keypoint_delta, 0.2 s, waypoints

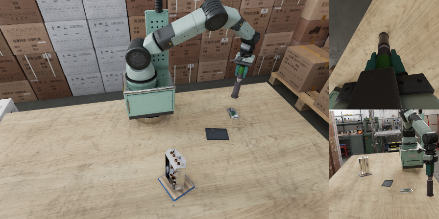R 447 633 1057, 0 100 0, 87 0 -49, 36. Camera 800, -1 65 76, 100 1 0

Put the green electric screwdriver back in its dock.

R500501499531499484469499518
